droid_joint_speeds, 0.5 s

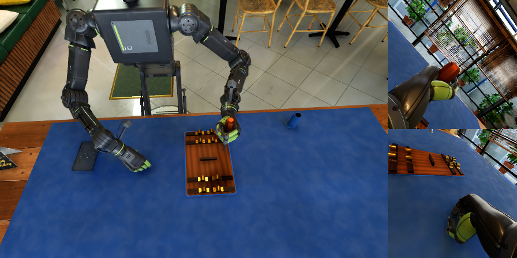R joints 42 19 -50 80 61 -61 -6, 505 -4 2, -19 17 -97, 66 75 0, 2, tips 18 34 106, 18 60 108, 6 44 74, -10 41 66, -21 39 59. L joints 3 51 -7 111 -7 -9 144, 550 293 264, 64 -77 5, -76 -64 -11, 0, tips 35 -64 102, 20 -37 68, 5 -36 68, -9 -32 64, -22 -30 62. Torso joints 390. Base. Camera 860 225 824, -53 0 -85, 4 100 -2

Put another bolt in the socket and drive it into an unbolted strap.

[0.00, -0.03, -0.01, -0.06, 0.02, 0.02, -0.06, 0.98, -0.002, 0.000, 0.002, 0.000, 0.000, 0.000, 0.000, 0.000, 0.000, 0.000, 0.000, 0.000, 0.000, 0.000, 0.000, 0.00, 0.00, 0.00, 0.00, 0.00, 0.00, 0.00, 1.00, 0.000, 0.000, 0.000, 0.000, 0.000, 0.000, 0.000, 0.000, 0.000, 0.000, 0.000, 0.000, 0.000, 0.000, 0.000, 0.000, 0.000, 0.000, 0.000]
